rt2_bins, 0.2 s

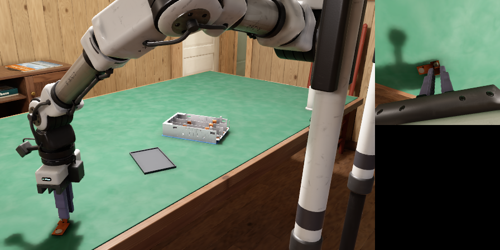R 542 414 792, 0 0 -100, 60 -80 0, 13. Base. Camera -82 706 1224, 63 -69 -35, -74 -68 0

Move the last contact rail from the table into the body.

0 127 128 135 128 128 128 235 128 128 128
